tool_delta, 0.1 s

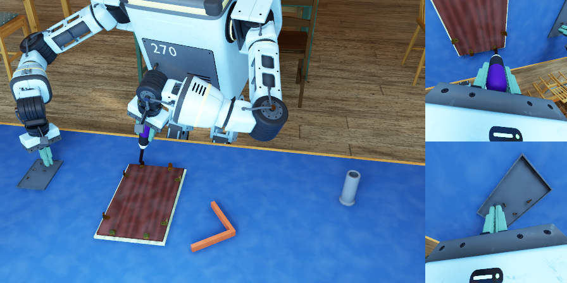R -552 843 1055, 0 100 -1, -70 0 -71, 2. L -203 690 997, -23 92 32, -87 -34 36, 32. Base. Camera 878, 0 59 81, 100 0 0

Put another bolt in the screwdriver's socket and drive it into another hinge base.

R514493490502505497499 L500500499500500500468
